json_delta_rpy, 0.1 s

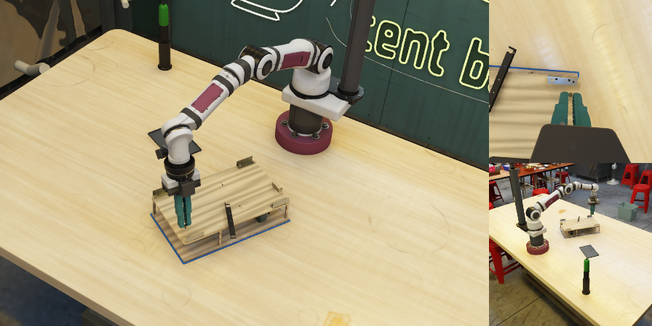R 574 -31 113, 8 13 -99, 88 -48 1, 6. Camera 1498 624 1301, -66 -36 -66, -52 85 5

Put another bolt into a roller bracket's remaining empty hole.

{"arm": {"position": {"x": 1.6, "y": 0.8, "z": -4.1}, "grip": 0.00}}
